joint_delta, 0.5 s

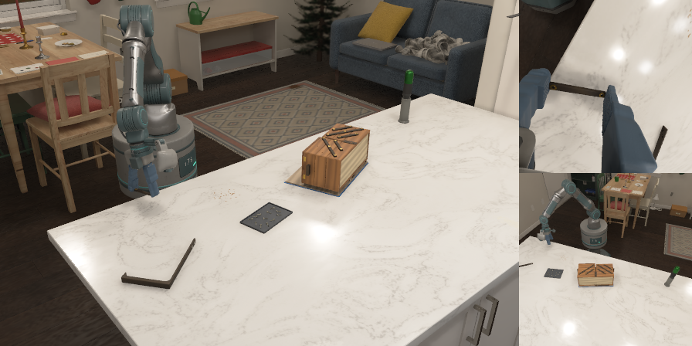R joints 65 32 102 15 40 24, 316 -508 812, 21 -4 -98, 96 -17 21, 78. Torso joints 34. Base. Camera 1195 -1772 1674, -33 82 -47, 93 37 -1

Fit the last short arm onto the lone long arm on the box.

R397458505499575337495 B500500500
